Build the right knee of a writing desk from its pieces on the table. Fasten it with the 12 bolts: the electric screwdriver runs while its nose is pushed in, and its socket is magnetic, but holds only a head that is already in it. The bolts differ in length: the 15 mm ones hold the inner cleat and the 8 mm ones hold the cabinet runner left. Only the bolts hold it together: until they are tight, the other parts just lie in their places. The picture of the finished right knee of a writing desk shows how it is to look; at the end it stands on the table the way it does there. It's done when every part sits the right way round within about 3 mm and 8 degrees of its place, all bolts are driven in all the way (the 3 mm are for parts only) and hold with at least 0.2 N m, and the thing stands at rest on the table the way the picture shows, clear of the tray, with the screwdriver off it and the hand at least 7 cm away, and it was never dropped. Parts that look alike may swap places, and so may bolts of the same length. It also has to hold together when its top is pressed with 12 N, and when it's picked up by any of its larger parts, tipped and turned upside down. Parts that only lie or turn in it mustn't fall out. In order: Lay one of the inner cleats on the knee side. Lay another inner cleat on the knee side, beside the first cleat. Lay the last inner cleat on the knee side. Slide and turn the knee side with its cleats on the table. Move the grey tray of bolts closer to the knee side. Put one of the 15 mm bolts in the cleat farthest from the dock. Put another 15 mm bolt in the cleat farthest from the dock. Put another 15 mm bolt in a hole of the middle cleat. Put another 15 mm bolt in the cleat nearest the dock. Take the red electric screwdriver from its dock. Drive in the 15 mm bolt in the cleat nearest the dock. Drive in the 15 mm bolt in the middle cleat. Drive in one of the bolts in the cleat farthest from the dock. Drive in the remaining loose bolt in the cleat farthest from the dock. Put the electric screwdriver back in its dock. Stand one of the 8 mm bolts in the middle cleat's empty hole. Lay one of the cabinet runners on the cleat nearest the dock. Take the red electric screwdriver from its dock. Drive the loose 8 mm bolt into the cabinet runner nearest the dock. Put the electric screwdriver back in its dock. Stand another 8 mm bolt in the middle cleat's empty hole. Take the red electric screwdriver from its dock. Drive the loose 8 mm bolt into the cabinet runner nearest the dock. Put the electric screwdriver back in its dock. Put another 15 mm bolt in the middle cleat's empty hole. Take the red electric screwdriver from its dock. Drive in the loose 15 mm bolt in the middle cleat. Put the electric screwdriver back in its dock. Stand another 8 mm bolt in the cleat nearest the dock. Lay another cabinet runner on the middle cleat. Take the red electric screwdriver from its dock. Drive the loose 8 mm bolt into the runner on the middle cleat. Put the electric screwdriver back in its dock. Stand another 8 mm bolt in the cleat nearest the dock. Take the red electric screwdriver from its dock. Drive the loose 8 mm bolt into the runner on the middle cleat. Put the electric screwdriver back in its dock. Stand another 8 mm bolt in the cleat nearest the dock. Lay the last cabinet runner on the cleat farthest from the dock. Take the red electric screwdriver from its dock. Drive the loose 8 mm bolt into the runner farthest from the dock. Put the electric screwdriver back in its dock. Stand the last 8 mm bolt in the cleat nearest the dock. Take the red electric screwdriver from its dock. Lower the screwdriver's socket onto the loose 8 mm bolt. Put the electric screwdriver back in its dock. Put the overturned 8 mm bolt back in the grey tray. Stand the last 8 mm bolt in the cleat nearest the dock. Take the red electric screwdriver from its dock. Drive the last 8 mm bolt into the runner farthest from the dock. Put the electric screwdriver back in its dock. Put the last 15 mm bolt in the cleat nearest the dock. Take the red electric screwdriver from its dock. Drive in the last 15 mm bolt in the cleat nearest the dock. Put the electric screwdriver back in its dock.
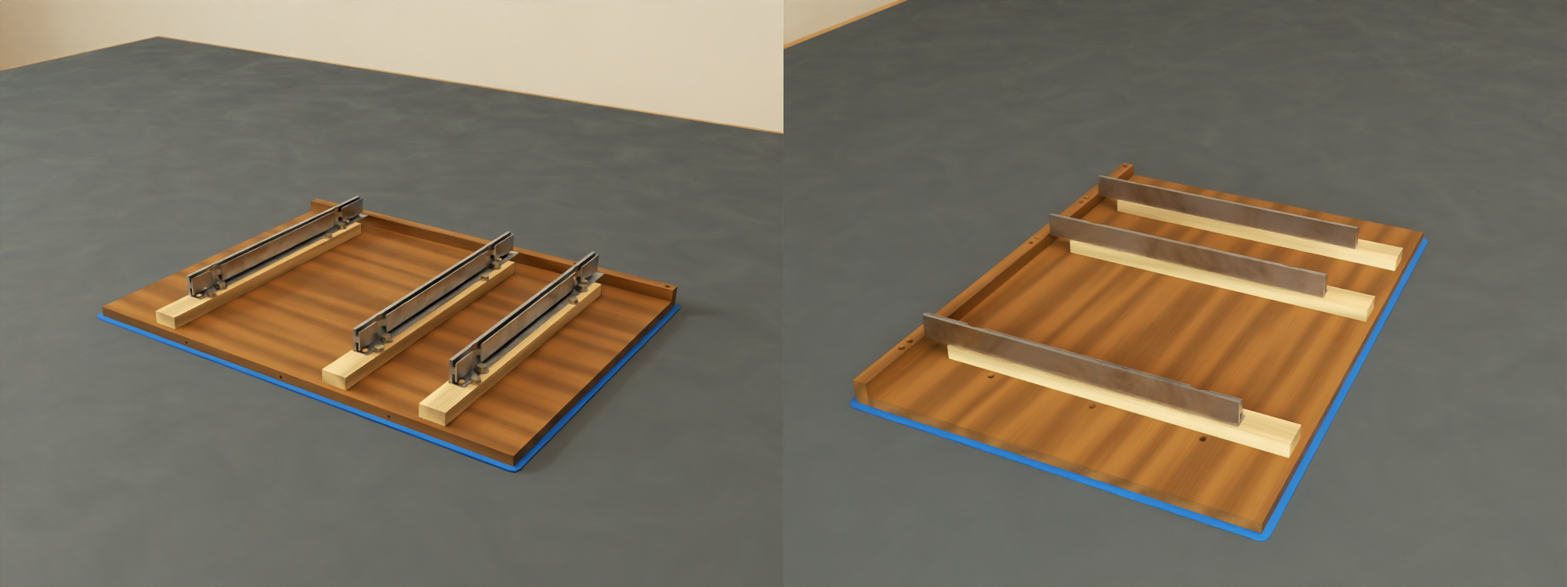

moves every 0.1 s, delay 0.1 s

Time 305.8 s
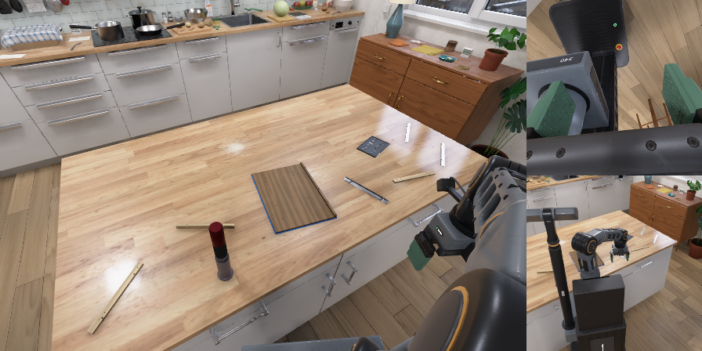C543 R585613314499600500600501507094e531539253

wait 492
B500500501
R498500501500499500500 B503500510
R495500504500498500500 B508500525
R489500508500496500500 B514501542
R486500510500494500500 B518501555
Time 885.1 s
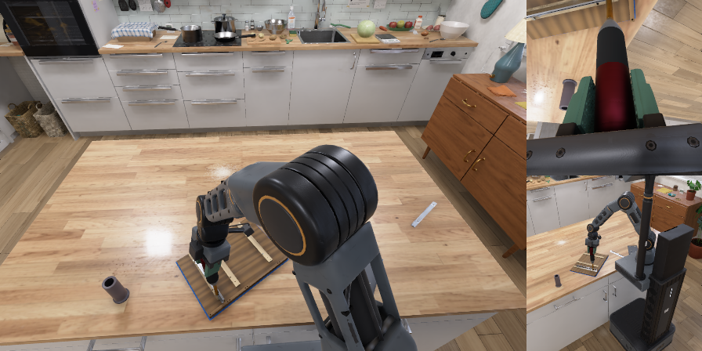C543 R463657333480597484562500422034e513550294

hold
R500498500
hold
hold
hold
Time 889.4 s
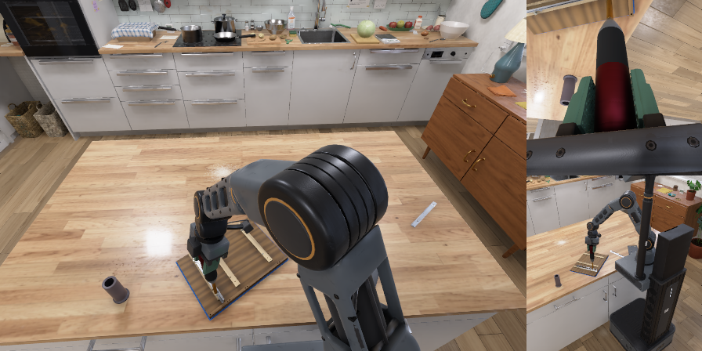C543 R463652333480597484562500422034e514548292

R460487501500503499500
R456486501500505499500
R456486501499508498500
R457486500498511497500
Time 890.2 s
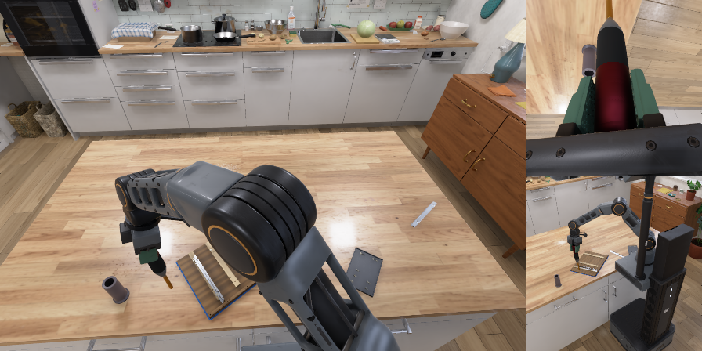C543 R427640333483598486543494410034e498558294

R454485502501516499500
R453486501502515500500
R453486501503514503500
R454486502503512505500
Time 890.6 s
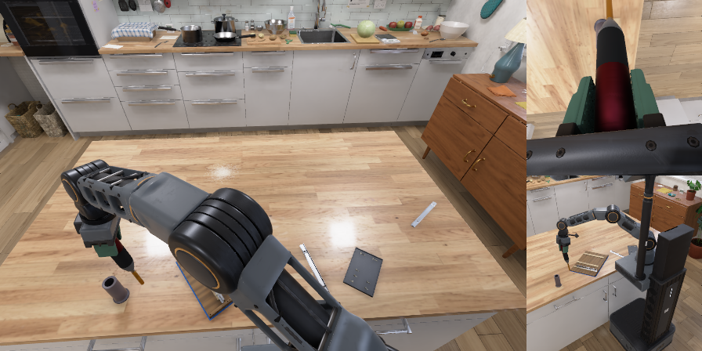C543 R407634334484598491520495402034e486569295

R457492502503509506500
R464500502503506506500
R480508501
R494510501
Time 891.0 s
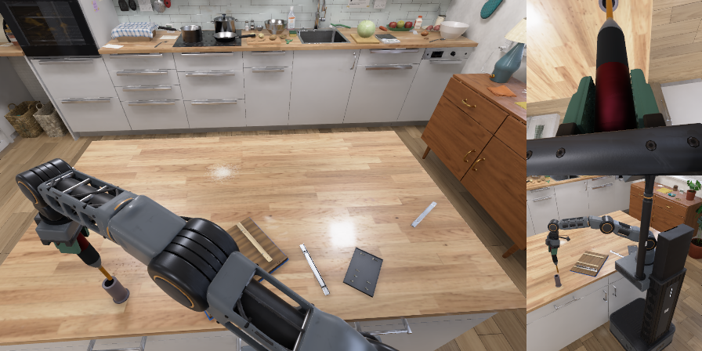C543 R388632334476597498506500400034e476586296

R500505501
hold
hold
hold
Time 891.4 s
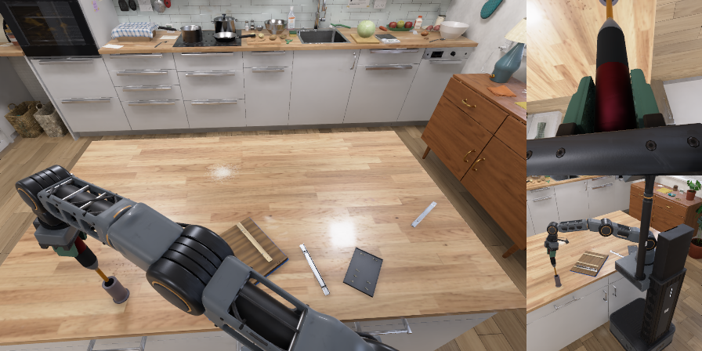C543 R387635334475597499506500400034e475588296

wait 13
R500499500
R500505500
R500512499
R501518499
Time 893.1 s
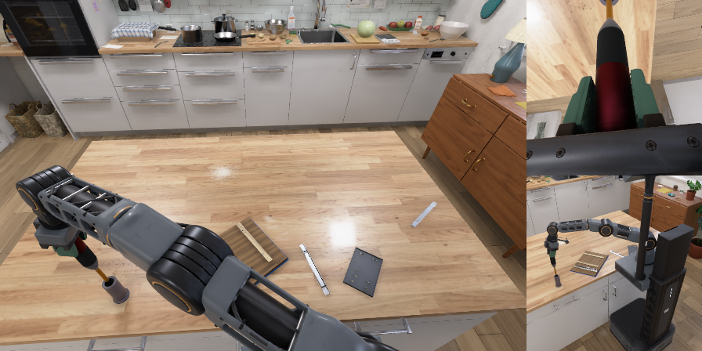C543 R386636334475597499506500400034e474589296

R502522500
R503527500
R503531500
R502527500
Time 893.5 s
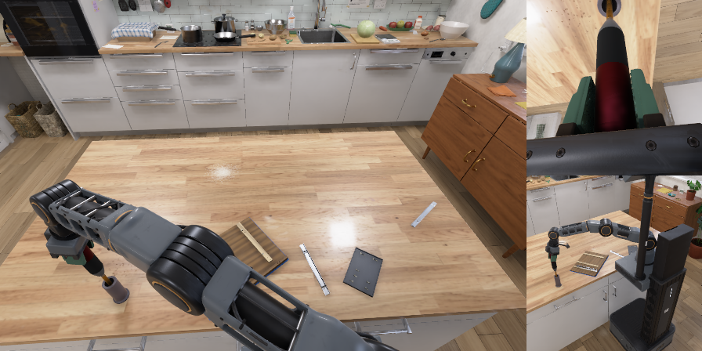C543 R387646334475597499506500400034e474589296

R502520500501500500500
R501514500
R500512499
R499510499
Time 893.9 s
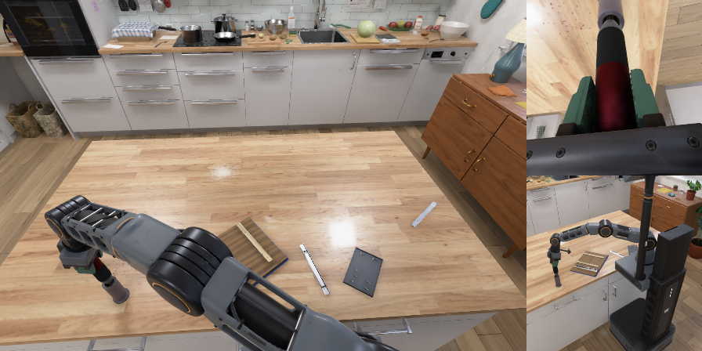C543 R387656334475597500506501400034e474591297

R499508499
R500503500
hold
R501500500
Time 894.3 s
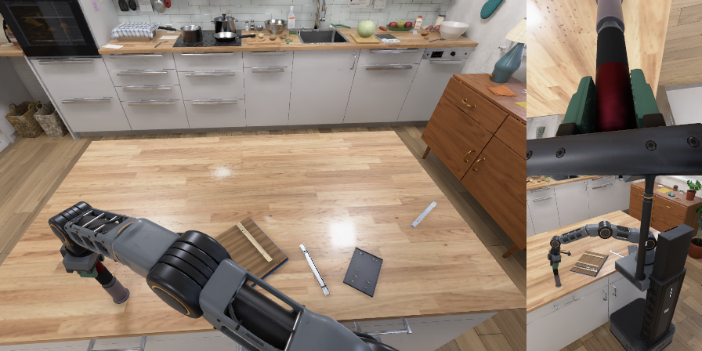C543 R387660334475597500506501400034e473593297

hold
hold
R500501500500500500521
hold
hold
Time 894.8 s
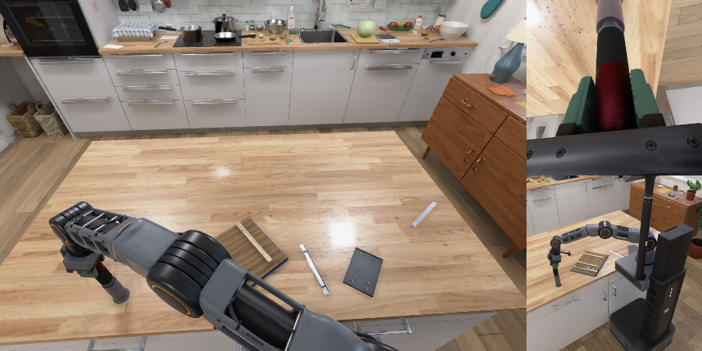C543 R387660334475597500506501400034e473592297

hold
hold
hold
hold
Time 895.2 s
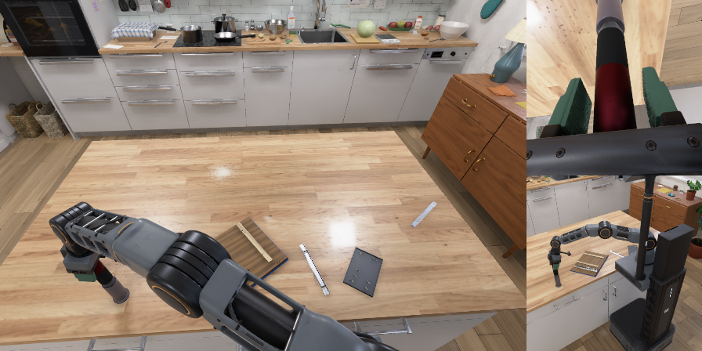C543 R387661334475597500506501400055e473593297

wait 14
R501493500
R501484500
R500474501
R500467502500500500460
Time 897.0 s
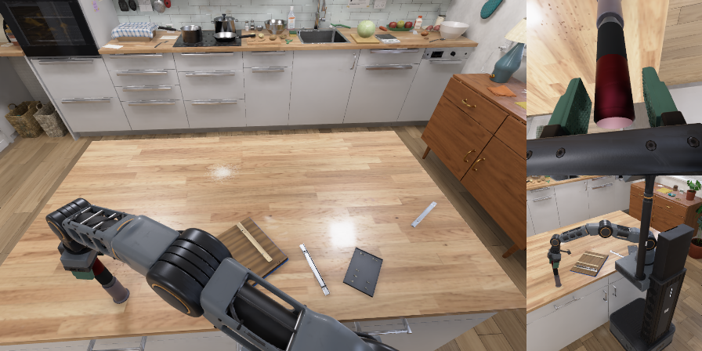C543 R387656334475597500506501400055e474591297

R506466502499498500460
R515469502498496500460
R528482503496493501460
R539498504495489501468
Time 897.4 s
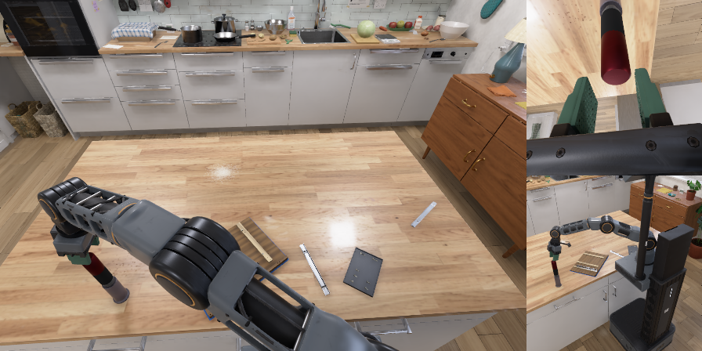C543 R391642335474597497510499401038e477584297

R547507505494487501500
R549509506494486501500
R551511508493484502500
R551512508492483502500
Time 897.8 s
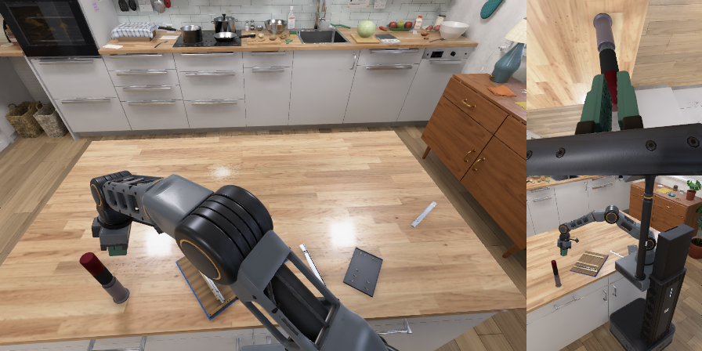C543 R411645337474595483530491405010e488570299

R550512507492482501500
R549511505492481501500
R548510505491480502500
R550511506490479502500
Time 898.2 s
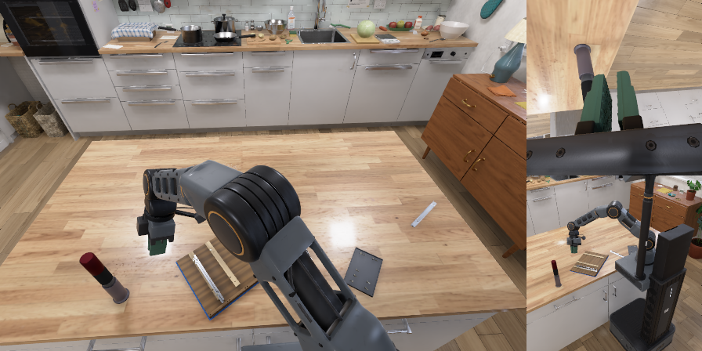C543 R433650340478591466555482418010e497565304

R551513507491479502500
R553514506491478502500
R554514507490477502500
R553514509490477502500
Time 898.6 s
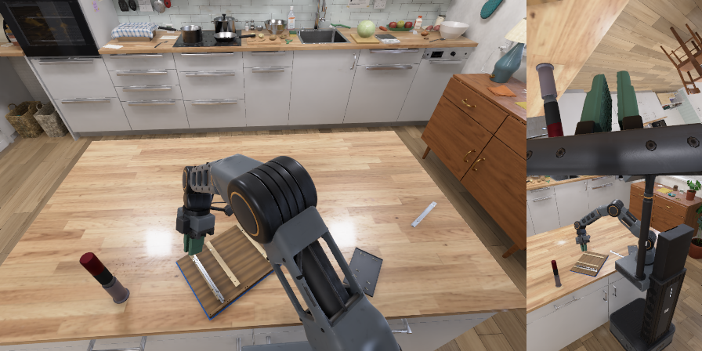C543 R455655343488585448578476443010e503567311

R552515509490477501500
R553515508490477501500
R552515507490477502500
R552516506490477502500
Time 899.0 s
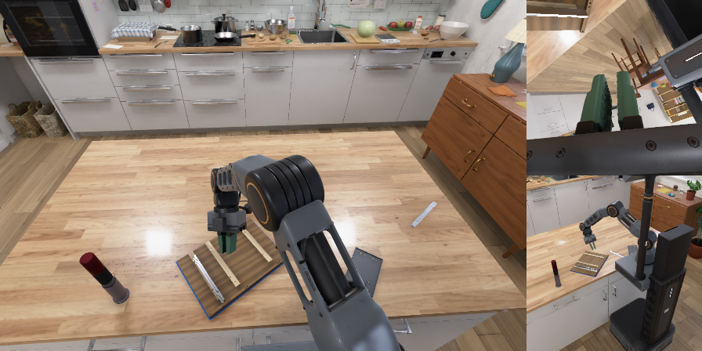C543 R478661346505576435593473476010e508572319

R552519506490476502500
R551520507491477502500
R551520509491477501500
R550519511491478501500
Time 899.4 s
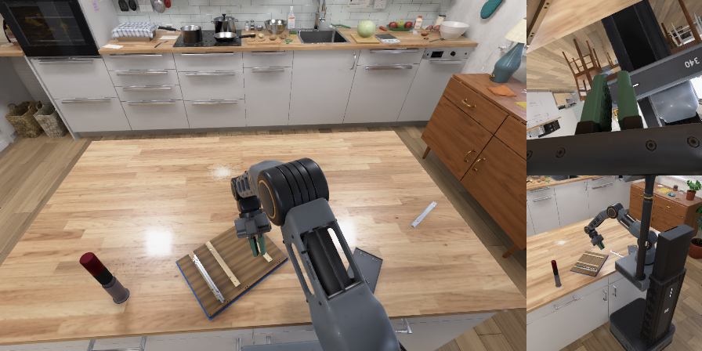C543 R501669349525566430596476512010e512578326

R550520511491478502500
R550520510491478502500
R550520510492479501500
R550520511493481501500
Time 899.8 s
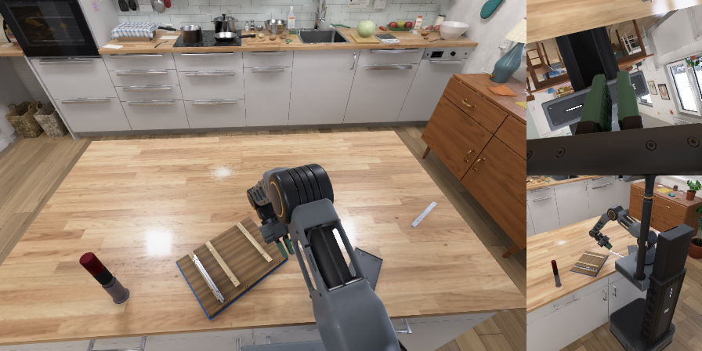C543 R522677353545558432588484545010e516586331

R551520510493482501500
R551519510493482502500
R552519510494483501500
R550520509495484501500
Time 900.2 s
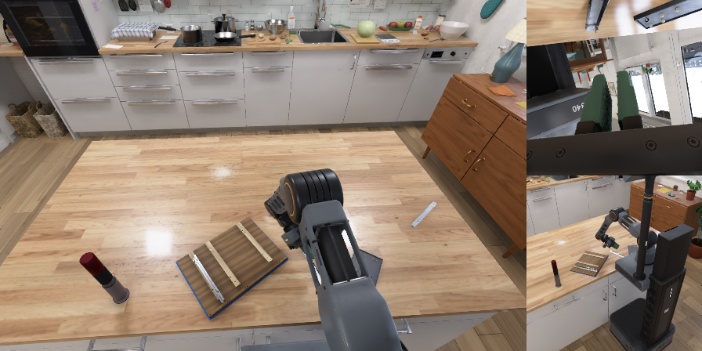C543 R544686357560552440573493568010e523592336

R548521509495486501500
R545520510496488501500
R537517509497491500500
R525511507499495500500
